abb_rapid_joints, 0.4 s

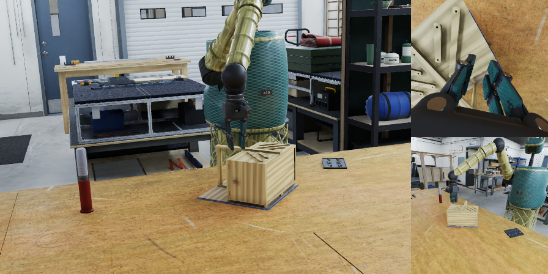R joints 131 -8 -26 88 31 -52 152, 825 -367 213, 0 0 -100, -9 -100 0, 26. Torso joints 610. Base. Camera 2424 -895 626, -94 25 -22, 26 96 -5
MoveAbsJ [131.4,-7.6,-25.7,88.0,30.9,-52.0,152.4], vmax, fine, tool0;
g_MoveTo 25.9;
Set_torso [610.3];
Set_base [0.0,0.0,0.0];

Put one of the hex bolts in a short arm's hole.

MoveAbsJ [132.9,-8.0,-25.2,88.6,30.0,-52.8,150.5], vmax, fine, tool0;
